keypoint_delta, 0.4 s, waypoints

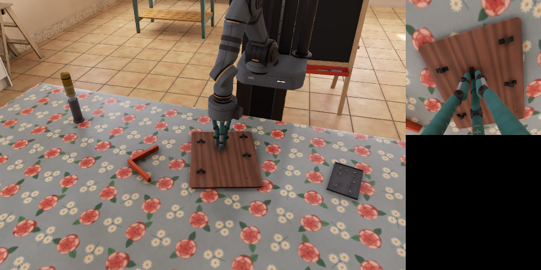R 59 737 917, -1 100 1, 88 0 47, 15. Base. Camera 766, -1 60 80, 100 1 0

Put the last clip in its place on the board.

R500494500504500502496500498 B500500500
